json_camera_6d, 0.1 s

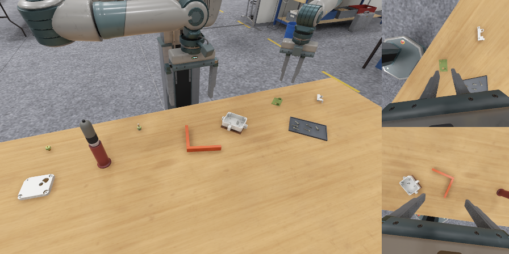R 2 -102 675, -1 72 69, -95 22 -23, 128. L 443 -222 902, 2 73 68, 89 29 -35, 38. Base. Camera 589, 0 -73 -69
{"right": {"position": [0.002, -0.102, 0.675], "rotation": [0.318, 0.659, -0.681, -0.948, 0.216, -0.233], "gripper": 0.128}, "left": {"position": [0.443, -0.222, 0.902], "rotation": [0.454, -0.614, 0.646, 0.891, 0.292, -0.348], "gripper": 0.038}, "base": [0.000, 0.000, 0.000]}

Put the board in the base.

{"right": {"position": [-0.008, -0.047, 0.693], "rotation": [0.317, 0.655, -0.686, -0.948, 0.216, -0.233], "gripper": 0.128}, "left": {"position": [0.438, -0.192, 0.931], "rotation": [0.525, -0.585, 0.618, 0.850, 0.335, -0.406], "gripper": 0.038}, "base": [0.000, 0.000, 0.000]}
